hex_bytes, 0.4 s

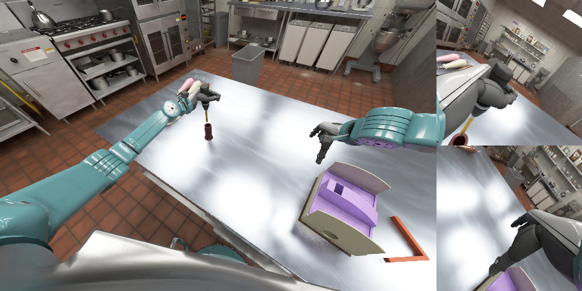R 344 404 319, 0 100 0, 19 0 98, 71, tips 15 -12 123, 15 106 124, 7 43 74. L -2 364 569, 97 21 14, 13 6 -99, 0, tips 15 -44 122, 21 -47 125, 5 -39 121. Base. Head 11 51. Camera 614, 0 78 63, 100 0 0

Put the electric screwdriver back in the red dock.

80080080080080080041C8008008008008008008008008005848408A47F77EF7EAFFF800800800800800800800800800800800800800800
